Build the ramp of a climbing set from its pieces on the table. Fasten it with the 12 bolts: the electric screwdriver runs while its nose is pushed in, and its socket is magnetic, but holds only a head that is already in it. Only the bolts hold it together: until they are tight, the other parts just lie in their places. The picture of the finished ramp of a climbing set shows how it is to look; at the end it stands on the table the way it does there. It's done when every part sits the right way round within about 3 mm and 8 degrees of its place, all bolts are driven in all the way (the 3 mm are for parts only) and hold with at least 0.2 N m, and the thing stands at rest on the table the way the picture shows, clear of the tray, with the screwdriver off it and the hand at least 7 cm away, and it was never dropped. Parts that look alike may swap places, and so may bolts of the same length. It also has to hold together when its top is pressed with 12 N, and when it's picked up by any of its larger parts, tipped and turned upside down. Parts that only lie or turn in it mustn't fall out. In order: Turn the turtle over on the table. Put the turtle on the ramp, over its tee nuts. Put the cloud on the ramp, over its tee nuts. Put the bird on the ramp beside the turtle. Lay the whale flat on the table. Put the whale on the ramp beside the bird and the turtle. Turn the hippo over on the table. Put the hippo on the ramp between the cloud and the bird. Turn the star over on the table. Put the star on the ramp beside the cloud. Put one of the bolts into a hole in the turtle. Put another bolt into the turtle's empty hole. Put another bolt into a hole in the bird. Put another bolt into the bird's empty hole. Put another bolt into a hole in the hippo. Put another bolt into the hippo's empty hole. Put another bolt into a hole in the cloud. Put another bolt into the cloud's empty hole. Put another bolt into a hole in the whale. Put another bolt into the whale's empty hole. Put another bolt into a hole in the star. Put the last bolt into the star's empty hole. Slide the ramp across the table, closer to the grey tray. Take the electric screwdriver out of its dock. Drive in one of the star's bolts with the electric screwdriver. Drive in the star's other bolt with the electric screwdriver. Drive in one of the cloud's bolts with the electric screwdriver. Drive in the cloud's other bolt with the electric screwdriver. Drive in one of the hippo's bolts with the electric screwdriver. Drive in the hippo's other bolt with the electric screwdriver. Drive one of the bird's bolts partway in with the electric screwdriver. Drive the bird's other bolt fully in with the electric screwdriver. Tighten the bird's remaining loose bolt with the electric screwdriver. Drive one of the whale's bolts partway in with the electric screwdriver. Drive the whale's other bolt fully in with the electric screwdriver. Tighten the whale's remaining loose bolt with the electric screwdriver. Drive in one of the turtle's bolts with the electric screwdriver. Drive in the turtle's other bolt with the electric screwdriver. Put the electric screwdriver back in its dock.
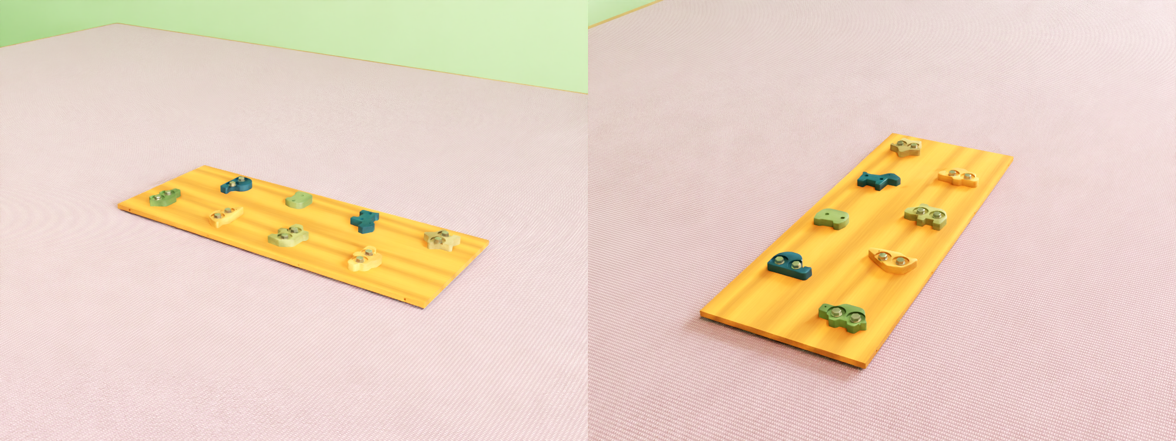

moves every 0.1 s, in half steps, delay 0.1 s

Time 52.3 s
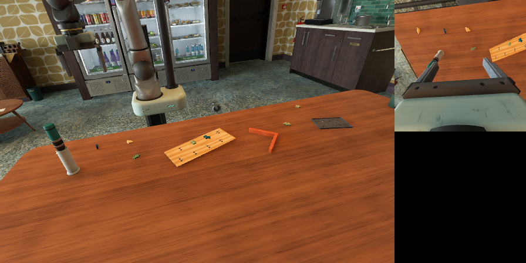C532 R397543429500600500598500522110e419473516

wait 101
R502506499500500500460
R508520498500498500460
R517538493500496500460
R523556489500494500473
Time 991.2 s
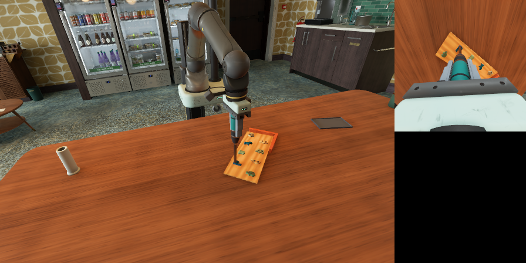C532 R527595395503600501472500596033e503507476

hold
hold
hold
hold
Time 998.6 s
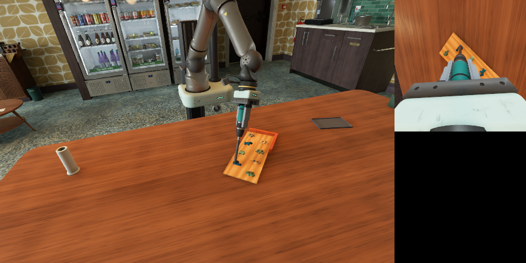C532 R535597409482591462470531590033e520491499

R499484491501544478500
R503488485503566468500
R502490483503578466500
R501492481506582466500
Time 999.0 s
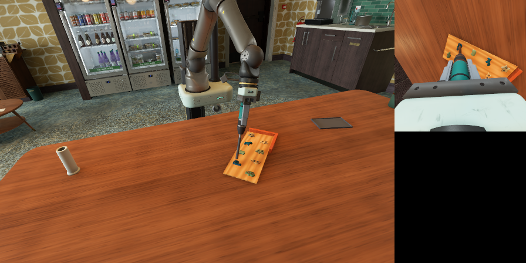C532 R535594407486594470511532594033e519491498

R502492480507584468500
R501494481507586473500
R500492484508586474500
R502494483510586478500
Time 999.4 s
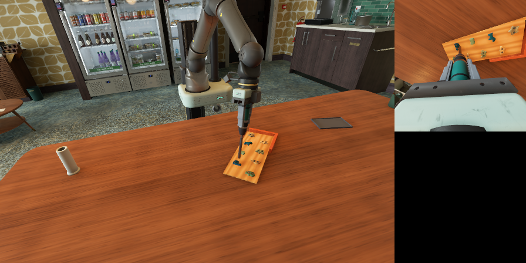C532 R536592403491598481566520573033e519495493

R500492479511588480500
R501492481512580484500
R501494486510566490500
R502498492508546493500
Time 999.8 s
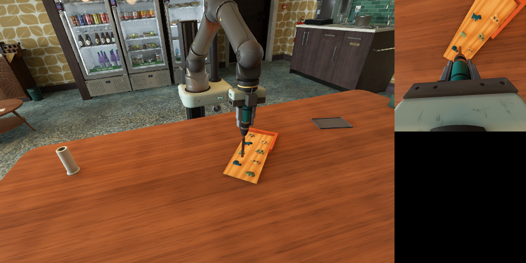C532 R536591399499600494599502512033e521501486

R501498497504522495500
hold
hold
hold
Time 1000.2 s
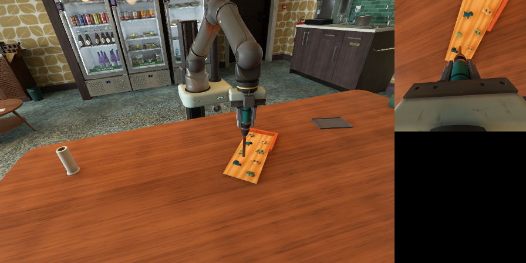C532 R536591398501600497600499497033e521504484

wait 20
R496498498
R485500490501500497500
R476502482501500495500
R469502479502502492500
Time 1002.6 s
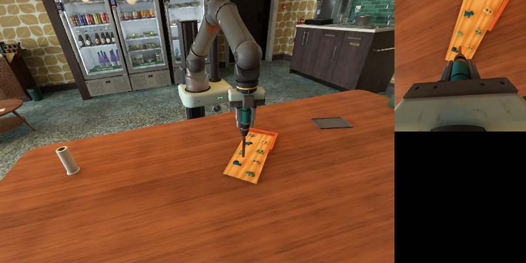C532 R535591397502600497600498497033e520504483

R470504480502502492500
R472504484500500493500
R479506487501500495500
R489508493501500497500
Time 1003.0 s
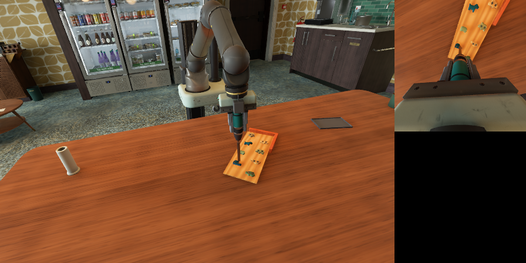C532 R528592393507600499600493496033e515507479

R498508497
R503504501500496500500
R503502501500494500500
R504502502499492498500
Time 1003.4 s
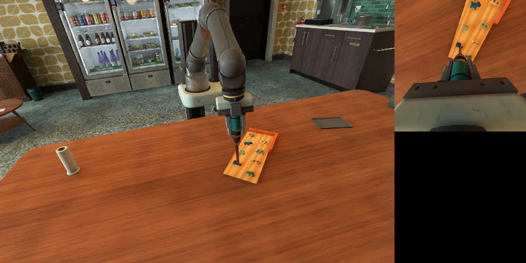C532 R527593392508600499600491497033e514508478

R505502504497484499500
R504502502497468499500
R503502501496452498500
R502502499496436498500e488502495
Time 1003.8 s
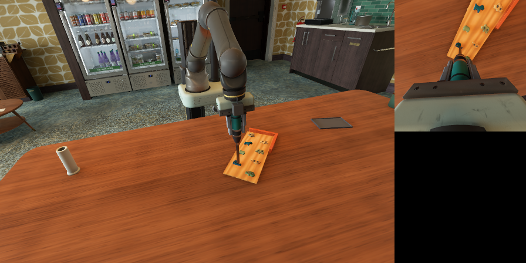C532 R527594392508600499599492512033e513507478

R503500501495424499500
R501498502494420497500
R500498500495420496500
R500498500495420496500
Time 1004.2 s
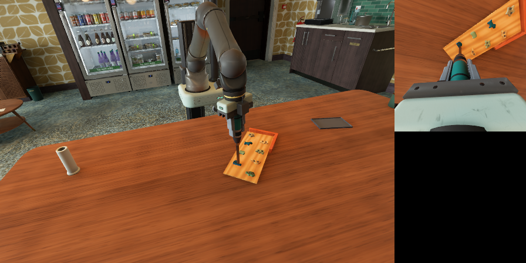C532 R528594392509600499583493556033e510507478

R501498502495426499500
R504496502496444500500
R508496502496466505500
R512498505496486509500
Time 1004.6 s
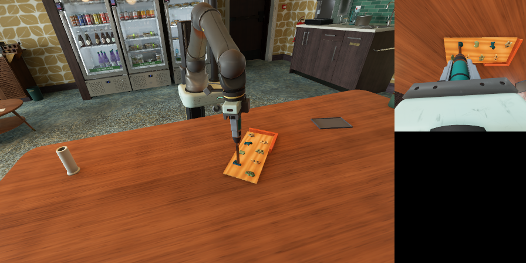C532 R528594392510599501539495592033e506508477

R515498505497498511500
R508500502
R503500501499500503500
R500500500500500500500
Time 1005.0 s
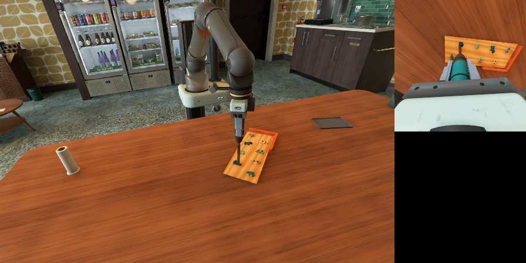C532 R530594393503600499530500595033e509507478

hold
hold
hold
hold
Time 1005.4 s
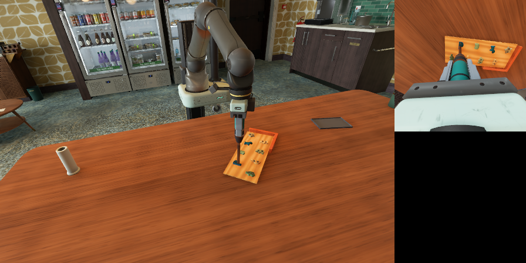C532 R530594393503600499530500595033e509507478

hold
hold
hold
hold
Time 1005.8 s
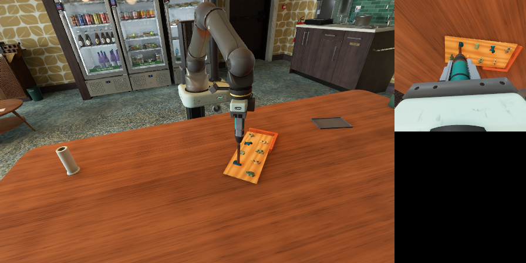C532 R530594393503600499530500595033e509507478

hold
hold
hold
hold
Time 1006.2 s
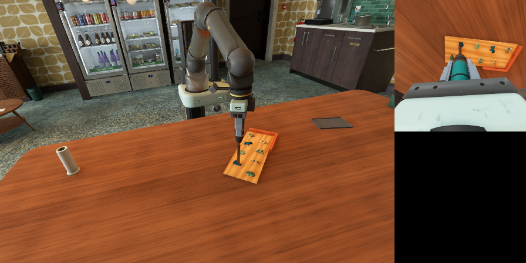C532 R530594393503600499530500595033e509507478

hold
hold
hold
hold
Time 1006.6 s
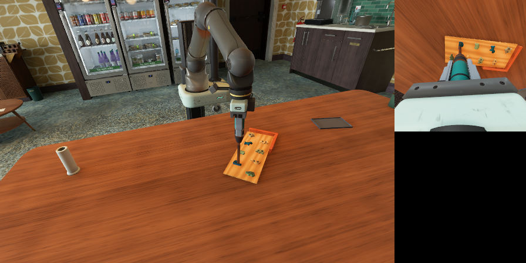C532 R530594393503600499530500595033e509507478

hold
hold
hold
hold
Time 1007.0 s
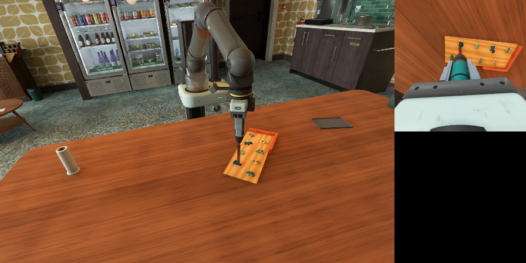C532 R530594393503600499530500595033e509507478

hold
hold
hold
R500502500
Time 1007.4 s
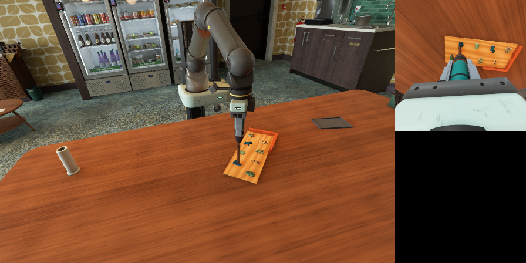C532 R530594393503600499530500595033e509507478

R500506500
R500508500
R500510500
R500510500
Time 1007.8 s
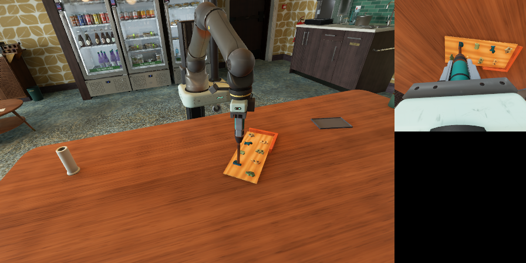C532 R530594393503600499530500595033e509507477

hold
R500510500
R502510499
R502512499
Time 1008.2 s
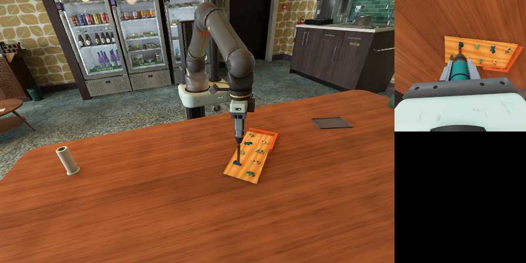C532 R530595393503600499530500595033e509508477

R500512500
R500512500
R500514500
R500516500
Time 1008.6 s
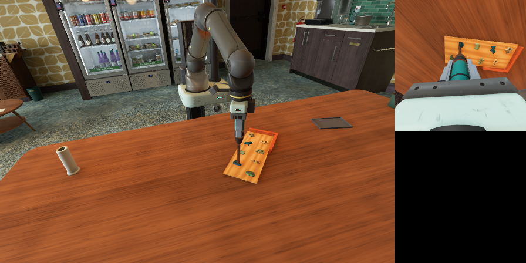C532 R530595393503600499530500595033e510508477

R500518500
R500520500
R500522500
hold
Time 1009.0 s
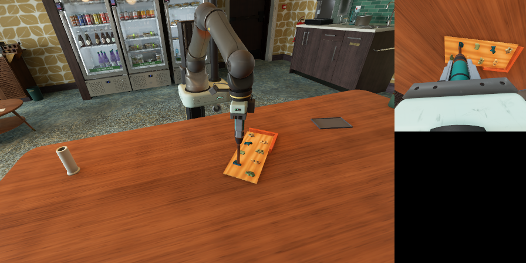C532 R530595393503600499530500595033e510508477

R502522499
hold
hold
R500522500
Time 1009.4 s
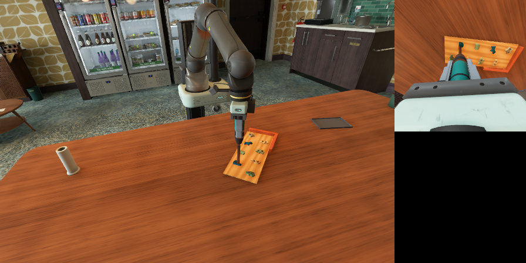C532 R530595393503600499530500595033e510508477

hold
hold
hold
hold
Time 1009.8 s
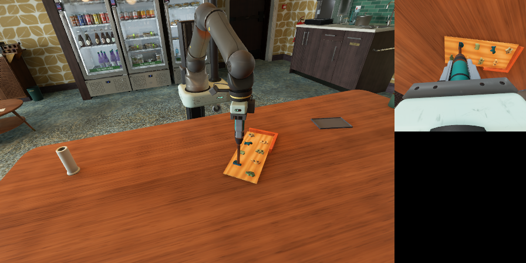C532 R530596393503600499530500595033e510508477

hold
hold
R500520500
hold
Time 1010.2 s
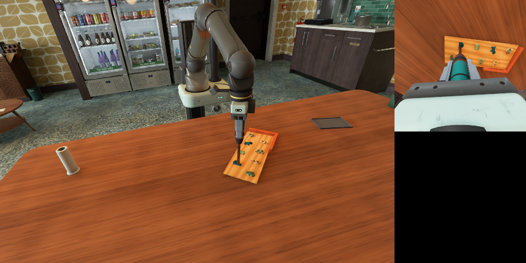C532 R530596393503600499529500596033e510508477

hold
hold
hold
hold
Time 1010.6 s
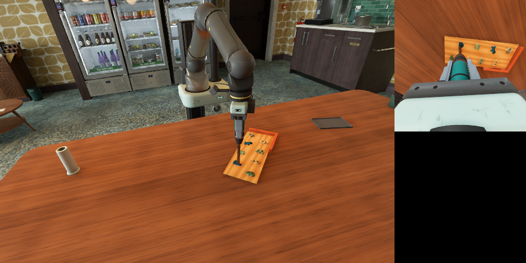C532 R530596393503600499530500596033e510508477

hold
hold
hold
hold
